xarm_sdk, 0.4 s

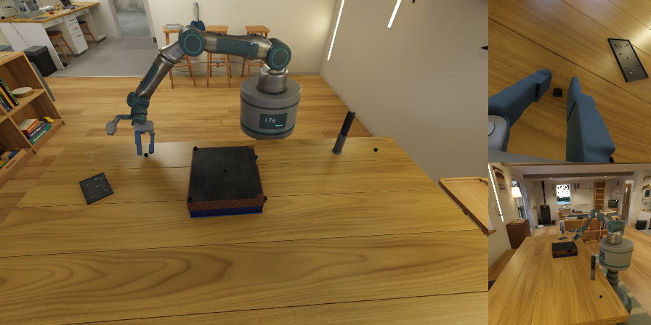R 358 -658 793, 72 6 -69, 17 -98 9, 32. Base. Camera 1202 -250 1467, -74 7 -67, 7 100 2
arm.set_servo_cartesian([358.1, -658.1, 793.2, 172.5, -45.7, 15.0])
arm.set_gripper_position(300)
base.move(0.0, 0.0, 0.0)

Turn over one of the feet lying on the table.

arm.set_servo_cartesian([358.2, -658.2, 799.6, 171.1, -28.6, 15.1])
base.move(0.0, 0.1, 0.0)
